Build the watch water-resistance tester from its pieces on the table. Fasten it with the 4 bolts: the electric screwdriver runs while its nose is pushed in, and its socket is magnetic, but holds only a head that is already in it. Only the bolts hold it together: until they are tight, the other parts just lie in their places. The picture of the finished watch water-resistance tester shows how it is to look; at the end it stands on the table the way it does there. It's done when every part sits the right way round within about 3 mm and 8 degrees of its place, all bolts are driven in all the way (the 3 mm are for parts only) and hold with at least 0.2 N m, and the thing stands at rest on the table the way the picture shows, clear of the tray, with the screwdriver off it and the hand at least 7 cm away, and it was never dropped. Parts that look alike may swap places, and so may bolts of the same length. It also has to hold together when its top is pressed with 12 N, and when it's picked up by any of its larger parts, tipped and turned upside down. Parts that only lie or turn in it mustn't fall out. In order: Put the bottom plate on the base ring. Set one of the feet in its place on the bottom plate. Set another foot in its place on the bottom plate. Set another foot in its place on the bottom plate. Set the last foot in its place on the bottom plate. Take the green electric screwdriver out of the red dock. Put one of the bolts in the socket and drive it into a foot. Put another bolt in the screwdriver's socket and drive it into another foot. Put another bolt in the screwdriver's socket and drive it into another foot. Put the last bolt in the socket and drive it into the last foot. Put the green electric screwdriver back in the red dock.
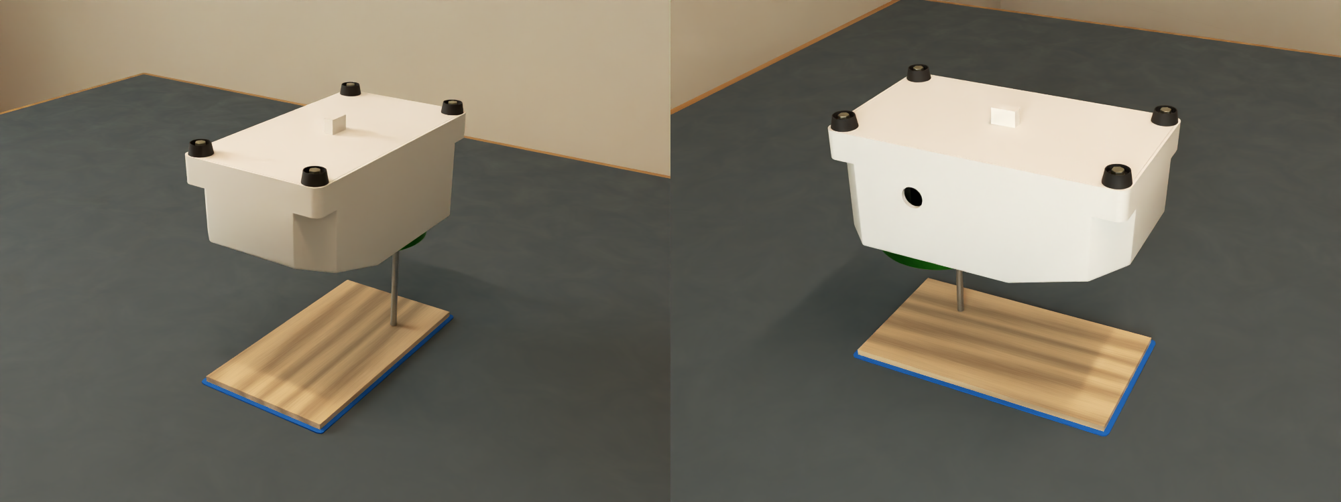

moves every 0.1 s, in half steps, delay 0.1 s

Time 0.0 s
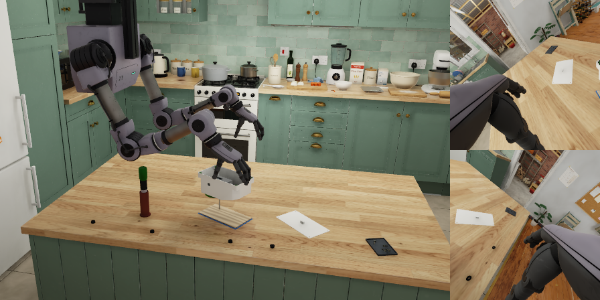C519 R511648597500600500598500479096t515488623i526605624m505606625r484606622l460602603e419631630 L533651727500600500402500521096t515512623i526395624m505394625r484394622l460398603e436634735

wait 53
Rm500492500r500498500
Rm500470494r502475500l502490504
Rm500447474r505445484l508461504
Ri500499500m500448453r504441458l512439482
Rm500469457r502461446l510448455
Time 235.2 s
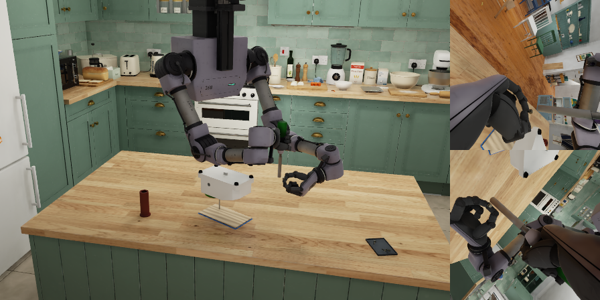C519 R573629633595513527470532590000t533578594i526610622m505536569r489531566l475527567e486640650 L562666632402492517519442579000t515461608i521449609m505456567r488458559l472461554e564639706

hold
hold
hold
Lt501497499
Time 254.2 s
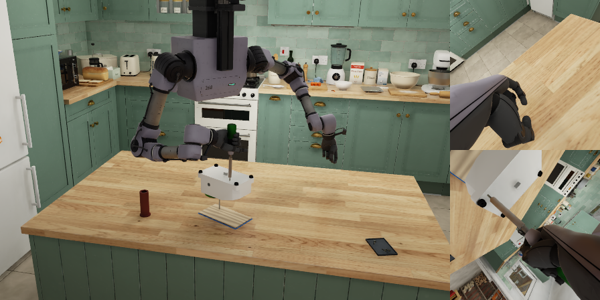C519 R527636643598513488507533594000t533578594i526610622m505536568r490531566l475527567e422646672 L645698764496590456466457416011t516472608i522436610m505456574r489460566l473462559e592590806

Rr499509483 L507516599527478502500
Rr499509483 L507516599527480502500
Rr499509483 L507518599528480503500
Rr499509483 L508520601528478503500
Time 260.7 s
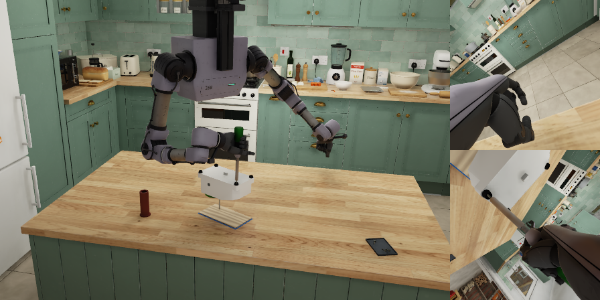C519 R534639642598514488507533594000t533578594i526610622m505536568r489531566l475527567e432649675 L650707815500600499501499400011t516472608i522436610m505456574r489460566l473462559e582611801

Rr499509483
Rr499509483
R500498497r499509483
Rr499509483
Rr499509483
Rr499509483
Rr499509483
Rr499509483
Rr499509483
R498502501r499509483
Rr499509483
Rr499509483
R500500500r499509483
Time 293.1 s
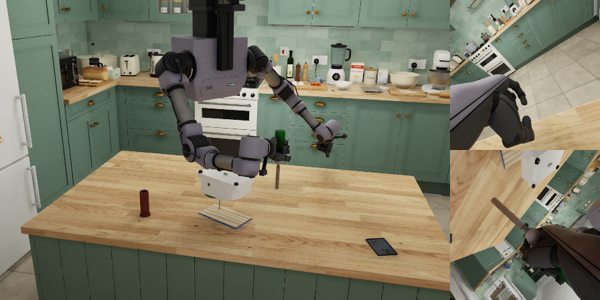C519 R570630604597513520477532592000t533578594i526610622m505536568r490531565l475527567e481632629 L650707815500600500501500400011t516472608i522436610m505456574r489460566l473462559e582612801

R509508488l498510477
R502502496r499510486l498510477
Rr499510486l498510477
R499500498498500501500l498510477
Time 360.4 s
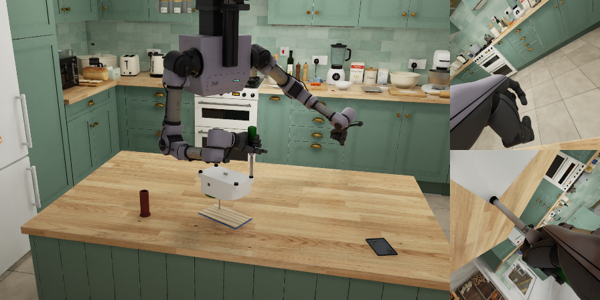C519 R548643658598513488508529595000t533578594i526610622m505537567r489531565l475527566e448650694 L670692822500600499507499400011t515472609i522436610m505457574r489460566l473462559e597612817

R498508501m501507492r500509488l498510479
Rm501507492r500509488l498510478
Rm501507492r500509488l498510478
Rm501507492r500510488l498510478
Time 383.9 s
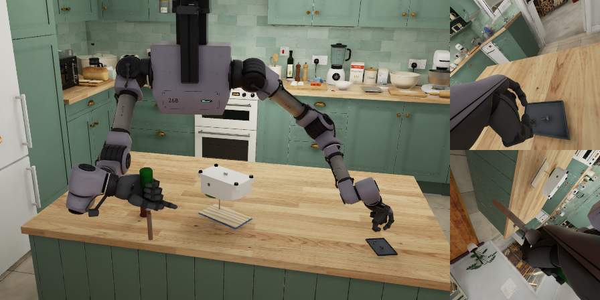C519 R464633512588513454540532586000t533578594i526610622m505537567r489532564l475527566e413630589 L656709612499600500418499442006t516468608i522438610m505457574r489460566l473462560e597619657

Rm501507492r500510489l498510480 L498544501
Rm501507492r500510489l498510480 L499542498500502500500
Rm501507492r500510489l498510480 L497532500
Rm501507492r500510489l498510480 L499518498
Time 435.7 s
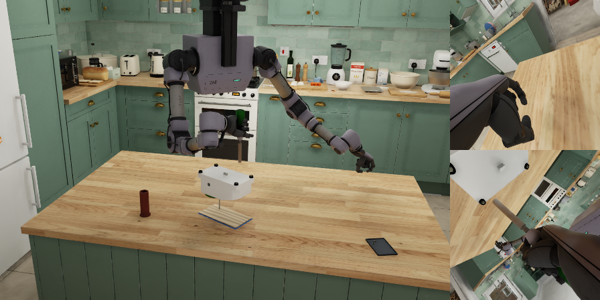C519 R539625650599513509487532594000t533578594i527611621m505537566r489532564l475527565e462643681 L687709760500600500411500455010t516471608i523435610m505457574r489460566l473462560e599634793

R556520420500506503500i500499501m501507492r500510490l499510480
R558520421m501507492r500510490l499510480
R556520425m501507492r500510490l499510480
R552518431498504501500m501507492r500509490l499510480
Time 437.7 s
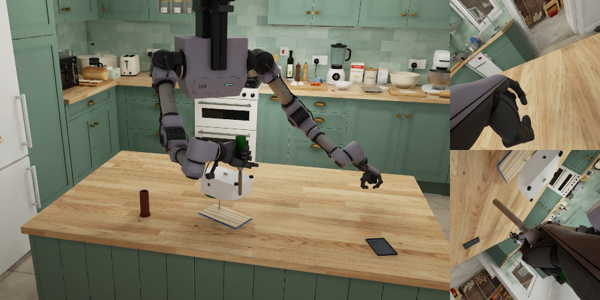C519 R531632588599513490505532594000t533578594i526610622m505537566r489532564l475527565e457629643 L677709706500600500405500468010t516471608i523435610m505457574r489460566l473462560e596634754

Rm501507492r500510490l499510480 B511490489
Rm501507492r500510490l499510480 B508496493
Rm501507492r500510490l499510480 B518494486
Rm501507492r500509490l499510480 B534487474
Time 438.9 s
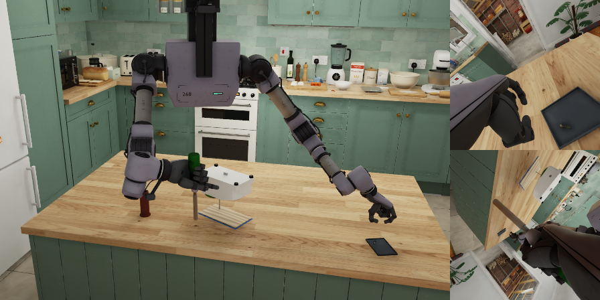C519 R496631542595513471523532592000t533578594i526610621m505538567r489532564l475527565e432629609 L662709628500600500401500488010t516471608i523435610m505457574r489460566l473462560e591634689

Rm501507492r500510490l499510480
Ri500499501m501507492r500510490l499510480
Rm501507492r500509490l499510480
Rm501507492r500509490l499510480
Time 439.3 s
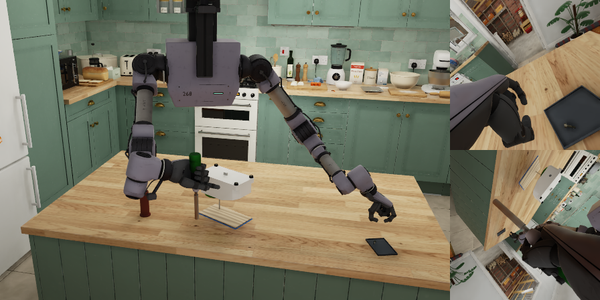C519 R497632544595513471523532592000t533578594i526610621m505538567r489532564l475527565e432629610 L663709630500600500401500487010t516471608i523435610m505457574r489460566l473462560e591634690

Rm501507492r500509490l499510480
Rm501507492r500510490l499510480
Rm501507492r500510490l499510480
Rm501507492r500510490l499510480
Rm501507492r500509490l499510480
Ri500501499m501507492r500509490l499510480 Li500501500
Rm501507492r500510490l499510480 L493500491500504500500t500496500i500504500
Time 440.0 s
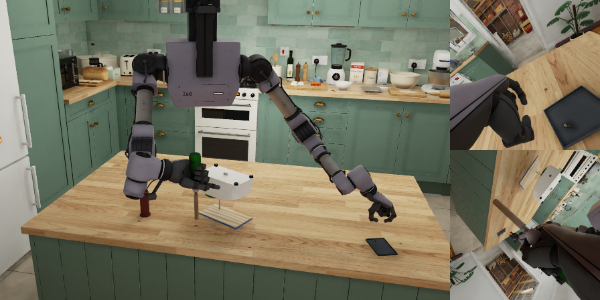C519 R497632544595513471523532592000t533578594i526610622m505538567r489532564l475527565e432629610 L663709630500600500401500487010t516471608i523435610m505457574r489460566l473462560e591634690

Rm501507492r500510490l499510480 L484500480500510500500i500505500
Rm501507492r500510490l499510480 L473500465500516500500i500505500
Rm501507492r500509490l499510480 L464500454500520500500t500498500i500505500
Ri500499500m501507492r500509490l499510480 L468506459500518500500t500498500
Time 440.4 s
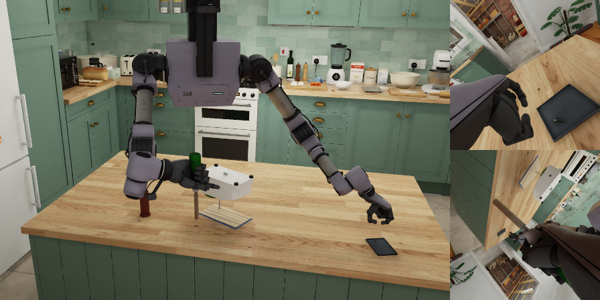C519 R497632544595513471523532592000t533578594i527611621m505538567r489532564l475527565e432629610 L659709625500600500400500496004t516468608i522440610m505457574r489460566l473462560e590635689

Rm501507492r500510490l499510480 L476516470500514500500t500498500
Rm501507492r500510490l499510480 L488528484500508500500t500502500
Ri500499501m501507492r500510490l499510480 L494536492498504501500t500499499i500503498m500500499r500500499l500500499
Ri500500501m501507492r500509490l499510480 L499536496t500496498i499505497m500500497r500500497l500500497
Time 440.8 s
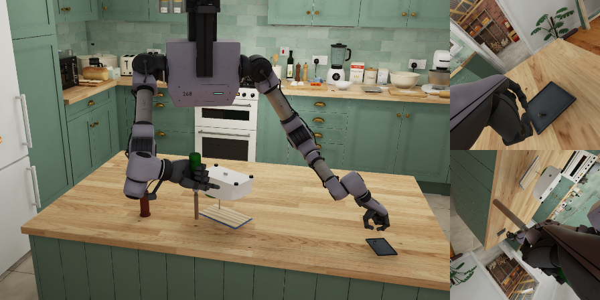C519 R497632544595513471523532592000t533578594i526610621m505538567r489532564l475527565e432629610 L654713620500600500400500505002t516467608i522443610m505457574r489460566l473462560e586638686

Ri500499501m501507492r500509490l499510480 L500530500t501493498i500506497
Ri500500501m501507492r500510490l499510480 L500520500m500500497r500500497
Rm501507492r500510490l499510480 Lt499501502i500495503m500500502r500500503l500500502
Ri500501499m501507492r500510490l499510480 Lt499503502m500500503l500500503
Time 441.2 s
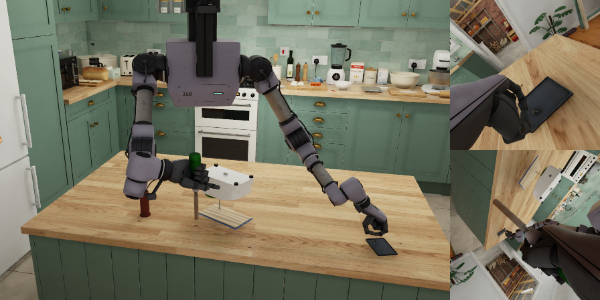C519 R497632544595513471523532592000t533578594i526610622m505538567r489532564l475527565e432629610 L654718620499600500400499505000t516461606i521449607m505457571r489460562l473462557e583639682

Rm501507492r500509490l499510480
Ri500501499m501507492r500509490l499510480
Rm501507492r500510490l499510480
Rm501507492r500510490l499510480
Ri500499500m501507492r500510490l499510480
Rm501507492r500510490l499510480
Rm501507492r500510490l499510480
Rm501507492r500510490l499510480
Rm501507492r500509490l499510480
Rm501507492r500509490l499510480
Rm501507492r500510490l499510480
Rm501507492r500510490l499510480 L500502497
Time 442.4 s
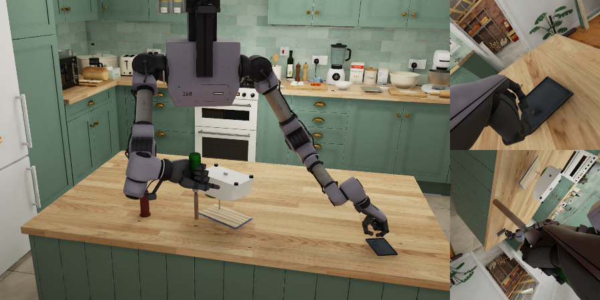C519 R497632544595513471523532592000t533578594i526610621m505538567r489532564l475527565e432629610 L654718619499600500400499505000t515464608i522443610m505457574r489460566l473462560e583640682

Rm501507492r500510490l499510480 L501506494
Rm501507492r500510490l499510480 L499510493
Rm501507492r500510490l499510480 L499510493
Rm501507492r500510490l499510480 L499510493
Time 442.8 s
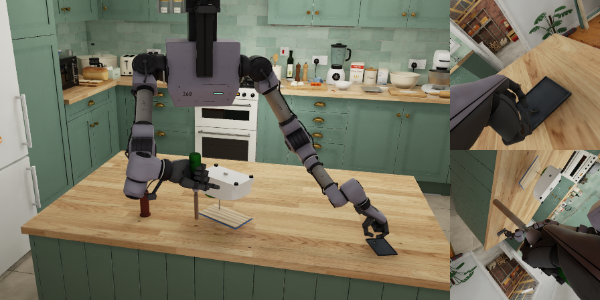C519 R497632544595513471523532592000t533578594i526610621m505538567r489532564l475527565e432629610 L654720618499600500400499505000t515464608i522443610m505457574r489460566l473462560e583640680

Rm501507492r500510490l499510480 L499508493
Rm501507492r500510490l499510480 L499508493
Rm501507492r500510490l499510480 L499510493
Rm501507492r500510490l499510480 L499510493
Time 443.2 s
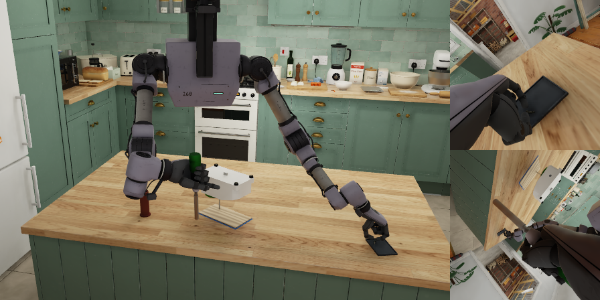C519 R497632544595513471523532592000t533578594i526610621m505538567r489532564l475527565e432629610 L654722617499600500400499505000t515464608i522443610m505457574r489460566l473462560e582640677

Rm501507492r500510490l499510480 L501510494
Rm501507492r500510490l499510480 L500510497
Rm501507492r500510490l499510480 L500508500
Ri500501501m501507491r500510490l499510480 L500508500
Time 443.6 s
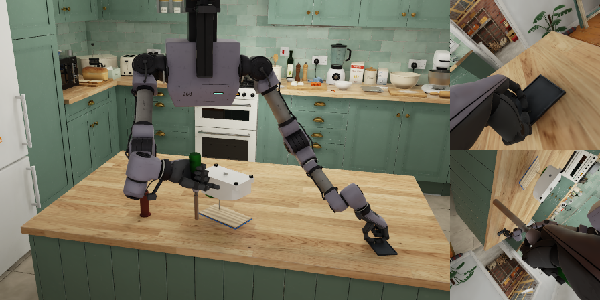C519 R497632544595513471523532592000t533578594i526610621m505538567r489532564l475527565e432629610 L654724616499600500400499505000t515464608i522443610m505457574r489460566l473462560e581640674

Rm501507491r500510490l499510480 L502508499
Rm501507492r500510490l499510480 L502508499
Ri500497501m501507492r500510490l499510480 L500506500
Ri500495501m501507492r500510490l499510480 L498500501
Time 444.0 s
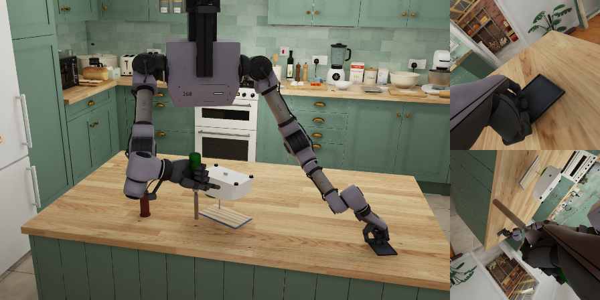C519 R497632544595513471523532592000t533578594i527611622m505537566r489532564l475527565e432629610 L655725616499600500400499505000t515464608i522443610m505457574r489460566l473462560e581640672

Rm501507492r500510490l499510480 Lt500500501
Ri500499500m501507492r500510490l499511480
Ri500503499m501507492r500510490l499511480
Rm501507492r500510490l499510480
Ri500503498m501507492r500510490l499510480
Ri500503498m501507492r500510490l499510480
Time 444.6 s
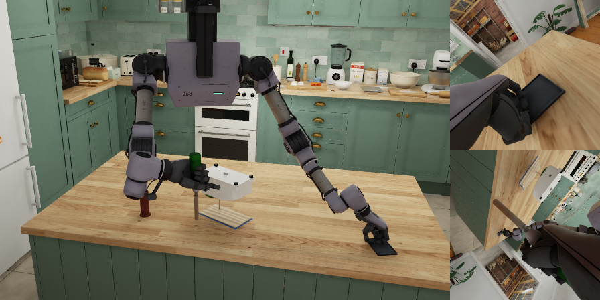C519 R497632544595513471523532592000t533578594i526609622m505537566r489532564l475527565e432629610 L654725616499600500400499505000t515464608i522443610m505457574r489460566l473462560e581640672

Rm501507492r500510490l499510480 Lt500498500i500503500
Rm501507492r500510490l499511480 Lt500495500i499505500
Rm501507492r500510490l499511480 Li499505500
Ri500499501m501507492r500510490l499510480 Lt500496500i499505500
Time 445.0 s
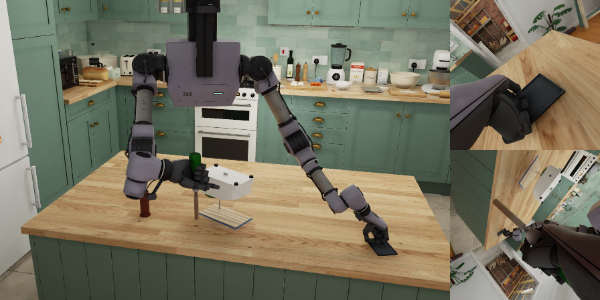C519 R497632544595513471523532592000t533578594i527612620m505537566r489532564l475527565e432629610 L654725616499600500400499505000t515462608i522445610m505457574r489460566l473462560e581640672

Ri500498501m501507492r500510490l499510480 Lt500500499i500501499
Rm501507492r500510490l499510480 Lt501498498i500503497m500500499r500500498l500500499
Rm501507492r500510490l499511480 Lt501497498i500503497m500500497r500500497l500500497
Rm501507492r500510490l499511480 Lt501496498i500504498
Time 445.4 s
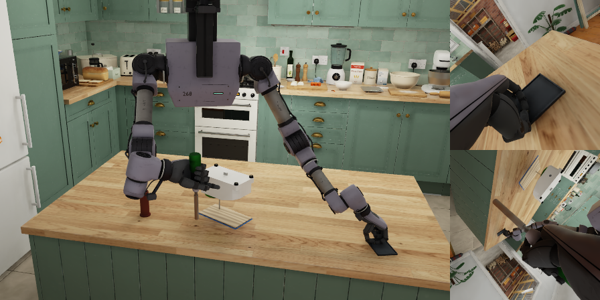C519 R497632544595513471523532592000t533578594i526610621m505537566r489532564l475527565e432629610 L654725616499600500400499505000t515460608i521448609m505457574r489460566l473462560e581640672

Rm501507492r500510490l499510480 Lm500500497r500500497
Rm501507492r500510490l499510480 Lt501495498i500504498m500500497r500500497l500500498
Rm501507492r500510490l499510480 Li499505497m500500497l500500498
Rm501507492r500510490l499511480 Lt502494497m500500497r500500497l500500498
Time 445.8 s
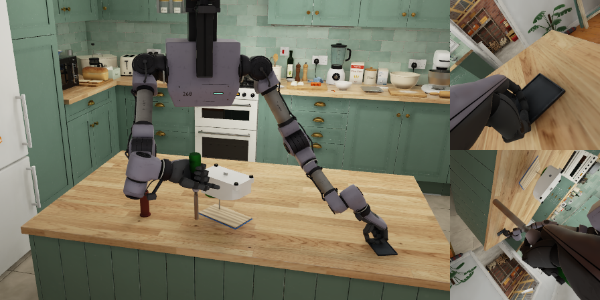C519 R497632544595513471523532592000t533578594i526610621m505537566r489532564l475527565e432629610 L654725616499600500400499505000t515460608i521448609m505457570r489460562l473462556e581640672

Rm501507492r500510490l499511480 Li500506497m500500497l500500498
Rm501507492r500510490l499510480 Lt501497498i500503498m500500497r500499497l500499498
Rm501507492r500510490l499510480 Lm500499498r500499499
Rm501507492r500510490l499510480 Lm500499500
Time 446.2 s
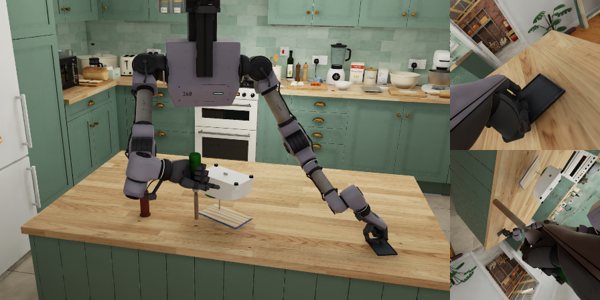C519 R497632544595513471523532592000t533578594i526610621m505537566r489532564l475527565e432629610 L654725616499600500400499505000t515460608i521448609m505456566r488459559l473462554e581640672

Rm501507492r500510490l499511480
Rm501507492r500510490l499511480 Lm500500501r500500501l500500501
Rm501507492r500510490l499510480
Rm501507492r500510490l499510480
Rm501507492r500510490l499510480 Lm500500501
Rm501507492r500510490l499511480
Ri500500501m501507492r500510490l499511480
Rm501507492r500510490l499510480
Rm501507493r500510490l499510480
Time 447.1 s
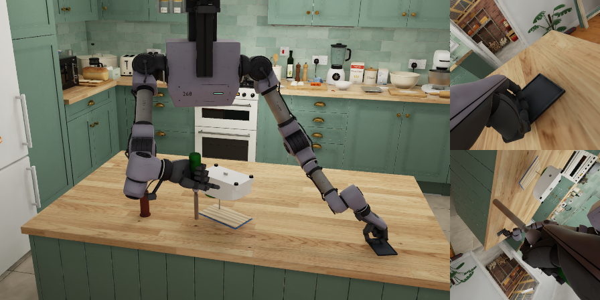C519 R497632544595513471523532592000t533578594i526610621m505537566r489532564l475528565e432629610 L654725616499600500400499505000t515460608i521448609m505456567r488459559l473461554e581640672

Ri500501500m501507493r500510490l499510480
Rm501507492r500510490l499511480
Ri500499500m501507492r500510490l499510480
Ri500499500m501507492r500510490l499510480
Rm501507492r500510490l499510480
Ri500501499m501507492r500510490l499510480
Ri500501499m501507492r500510490l499510480
Rm501507492r500510490l499510480
Ri500499500m501507492r500510490l499510480 Lt502496499
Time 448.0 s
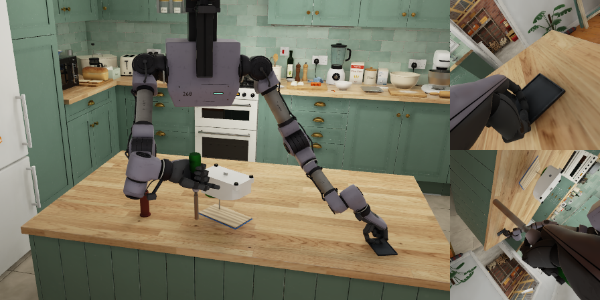C519 R497632544595513471523532592000t533578594i527611621m505538567r489532564l475527565e432629610 L654725616499600500400499505000t515460608i521448609m505456567r488459559l473461554e581640672

Rm501507492r500510490l499510480
Rm501507492r500510490l499510480
Rm501507492r500510490l499510480
Rm501507492r500510490l499510480
Rm501507492r500510490l499510480
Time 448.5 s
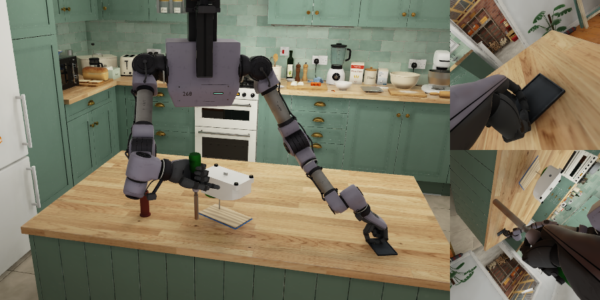C519 R497632544595513471523532592000t533578594i526610621m505538567r489532564l475527565e432629610 L654725616499600500400499505000t515459608i521448609m505456567r488459559l473461554e581640672

Rm501507492r500510490l499510480 L500494500
Rm501507492r500510490l499510480 L500478500
Rm501507492r500510490l499510480 L497462502
Rm501507492r500510490l499511480 L487452506500498500500
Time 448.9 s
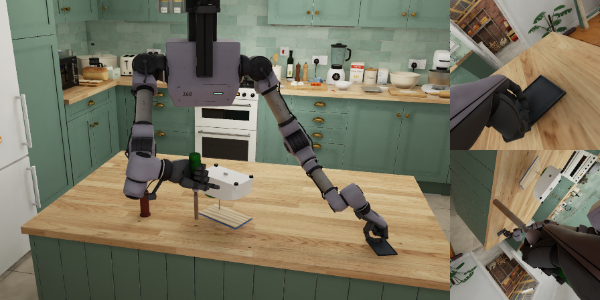C519 R497632544595513471523532592000t533578594i526610621m505538567r489532564l475527565e432629610 L654722616500600500400500505000t515459608i521448609m505456567r488459559l473461554e581640674

Rm501507492r500510490l499511480 L469460512500496500500
Rm501507492r500510490l499510480 L445480521500492500500
Rm501507492r500510490l499510480 L427498527501490502500
Rm501507492r500510490l499510480 L420506530501488502500
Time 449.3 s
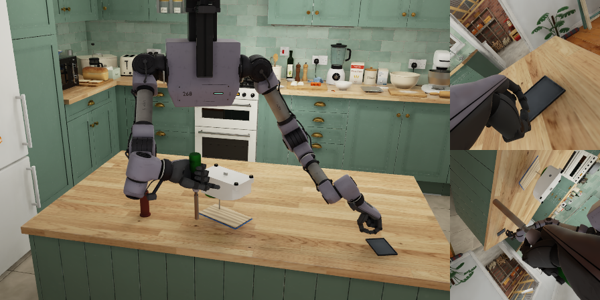C519 R497632544595513471523532592000t533578594i526610621m505538567r489532564l475527565e432629610 L644715621500600500400500500000t515459608i521448609m505456567r488459559l473461554e580642689

Rm501507492r500510490l499510480 L422508531500488500500
Rm501507492r500510490l499510480 L421512532500488500500
Rm501507492r500510490l499510480 L422514531501488502500
Rm501507492r500510490l499510480 L425514528501488502500
